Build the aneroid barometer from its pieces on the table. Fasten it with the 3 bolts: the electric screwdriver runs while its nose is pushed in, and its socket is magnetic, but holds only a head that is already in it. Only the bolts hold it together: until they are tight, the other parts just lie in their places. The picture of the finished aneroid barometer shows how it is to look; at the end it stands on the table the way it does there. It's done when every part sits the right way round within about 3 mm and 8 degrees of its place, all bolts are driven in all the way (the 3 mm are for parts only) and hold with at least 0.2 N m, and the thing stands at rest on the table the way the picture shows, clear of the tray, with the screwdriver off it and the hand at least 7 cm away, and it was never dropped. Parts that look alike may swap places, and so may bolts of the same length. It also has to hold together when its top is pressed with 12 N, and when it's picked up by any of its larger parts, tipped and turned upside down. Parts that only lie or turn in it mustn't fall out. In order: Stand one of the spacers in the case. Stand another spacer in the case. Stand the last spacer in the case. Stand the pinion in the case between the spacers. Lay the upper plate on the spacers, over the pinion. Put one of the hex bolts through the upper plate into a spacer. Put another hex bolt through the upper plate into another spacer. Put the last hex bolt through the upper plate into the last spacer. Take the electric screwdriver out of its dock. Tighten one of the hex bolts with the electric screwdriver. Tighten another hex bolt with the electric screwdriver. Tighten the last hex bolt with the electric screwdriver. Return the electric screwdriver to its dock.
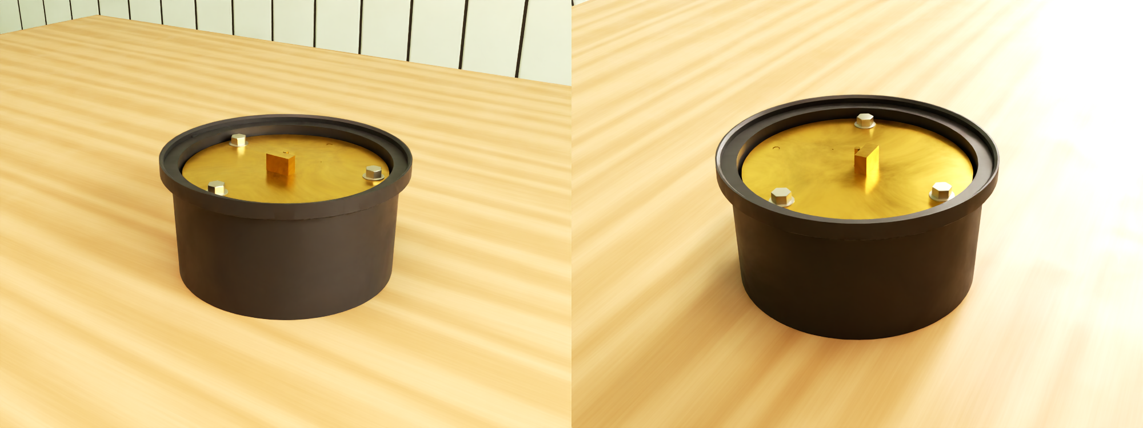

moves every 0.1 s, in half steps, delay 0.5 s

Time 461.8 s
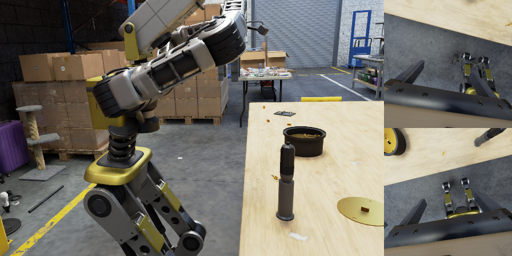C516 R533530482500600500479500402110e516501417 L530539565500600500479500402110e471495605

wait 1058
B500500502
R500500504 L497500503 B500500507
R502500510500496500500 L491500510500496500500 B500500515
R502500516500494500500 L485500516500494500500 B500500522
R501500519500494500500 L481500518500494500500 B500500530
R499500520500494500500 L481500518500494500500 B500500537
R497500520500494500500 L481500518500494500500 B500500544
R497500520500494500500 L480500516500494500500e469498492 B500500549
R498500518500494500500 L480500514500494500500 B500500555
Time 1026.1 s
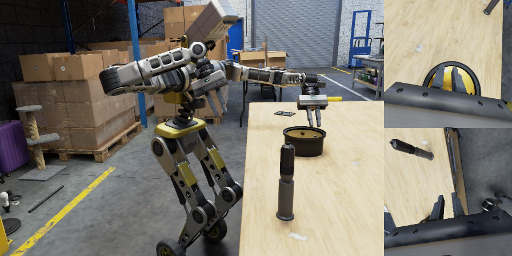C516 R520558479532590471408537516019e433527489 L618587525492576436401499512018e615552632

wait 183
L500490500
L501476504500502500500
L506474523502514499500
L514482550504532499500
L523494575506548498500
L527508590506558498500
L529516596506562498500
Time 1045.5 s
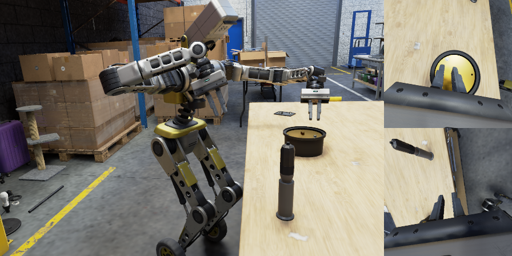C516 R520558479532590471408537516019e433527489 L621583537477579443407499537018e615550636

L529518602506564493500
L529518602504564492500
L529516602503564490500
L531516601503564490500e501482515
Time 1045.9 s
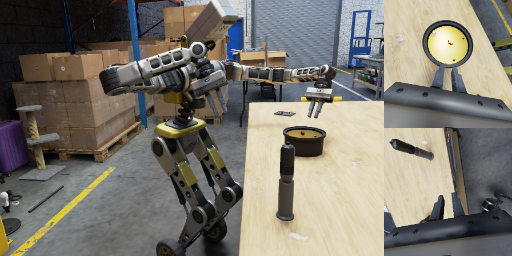C516 R520558479532590471408537516019e433527489 L628586558457582462433499574018e615550641

L531518601503564490500e501470521
L531516601501564491500
L533516601499562492500e498476535
L533518601497562492500
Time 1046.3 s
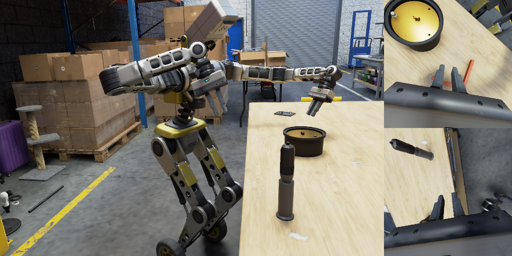C516 R520558479532590471408537516019e433527489 L634590580449585486474500597018e615549642

L533516601497564492500
L531516600495564493500
L532516599495564493500
L534516598496564495500
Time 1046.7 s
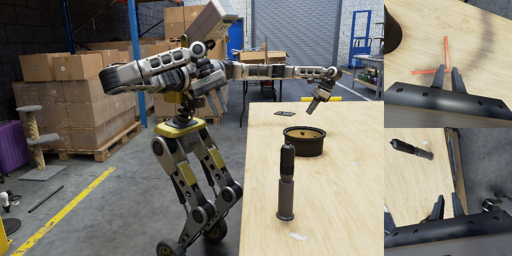C516 R520558480532590471408537516019e433526489 L640593601454588510520500598018e615544646

L534516596494564496500
L530514591494560496500
L526514582495554498500
L521512563495542498500
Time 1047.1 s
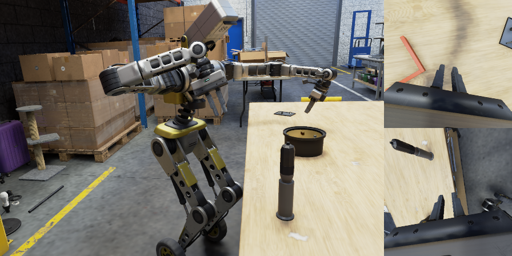C516 R520557479532590471408537516019e434527489 L647597623467591526562500579018e614542656

L514508544497528499500
L508502523497516499500
L503500508
L501500502
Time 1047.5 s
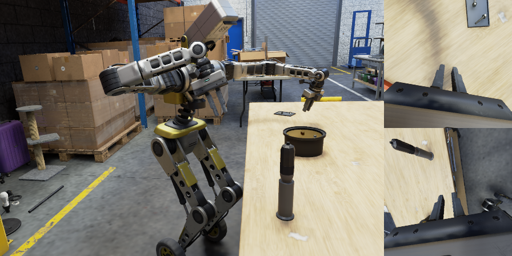C516 R520558480532590471408537516019e434527489 L654600643484593534590500544018e609541669

hold
hold
hold
hold
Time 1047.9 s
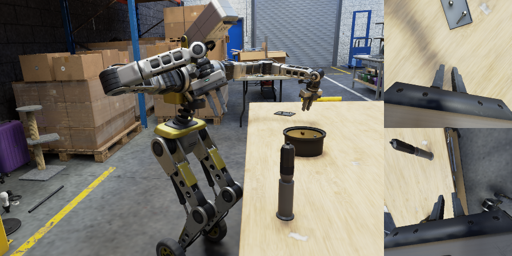C516 R520558479532590471408537516019e434527489 L656601651491594534596500526018e605540676

hold
R504500500 L500500504 B500500508
R518500504500496500500 L493500522500496500500 B500500523
R540500511500490500500 L483500553500490500500 B500500542
R556500518500486500500 L474502574500486500500 B500500556
R556500520500488500500 L471502571500486500500 B500500563
R540500515500490500500 L476500550500490500500 B500500561
